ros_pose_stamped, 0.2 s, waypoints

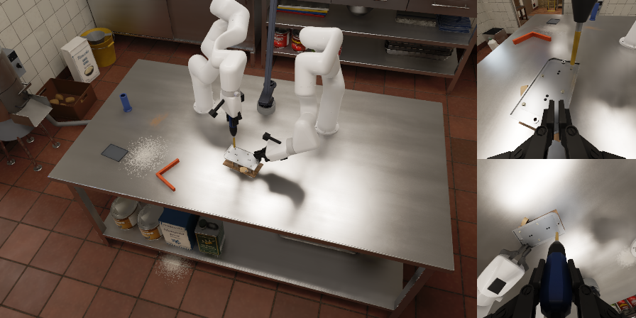R 372 -63 1015, 0 -1 -100, -61 -79 0, 32. L 393 64 840, 10 -88 -47, -99 -11 0, 6. Camera 1519 353 2156, -62 -22 -76, -28 96 -4
right_pose: {position: {x: 0.3717, y: -0.0626, z: 1.0148}, orientation: {x: 0.946, y: -0.325, z: 0.002, w: 0.002}}
right_gripper: {position: 0.0320}
left_pose: {position: {x: 0.3933, y: 0.0638, z: 0.8398}, orientation: {x: 0.636, y: -0.573, z: 0.386, w: 0.344}}
left_gripper: {position: 0.0059}

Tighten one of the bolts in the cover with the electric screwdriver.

right_pose: {position: {x: 0.3721, y: -0.0621, z: 1.0137}, orientation: {x: 0.946, y: -0.324, z: 0.003, w: 0.001}}
right_gripper: {position: 0.0006}
left_pose: {position: {x: 0.3924, y: 0.0639, z: 0.8386}, orientation: {x: 0.637, y: -0.573, z: 0.384, w: 0.344}}
left_gripper: {position: 0.0081}
